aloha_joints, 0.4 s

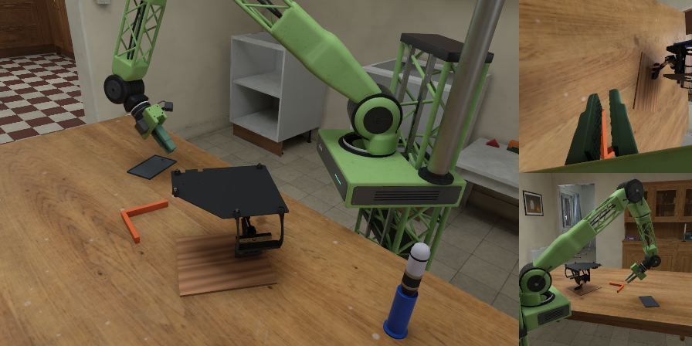R joints 10 48 112 20 66 -73, 647 -30 124, -60 44 -67, -46 50 73, 12. Torso joints 651. Base. Camera 520 1033 643, -11 -87 -48, -99 10 5
[0.181, 0.830, 1.957, 0.352, 1.154, -1.273, 0.12, 0.651, 0.000, 0.000, 0.000]

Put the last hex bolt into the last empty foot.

[0.195, 0.822, 1.957, 0.216, 1.010, -1.446, 0.12, 0.651, 0.000, 0.000, 0.000]
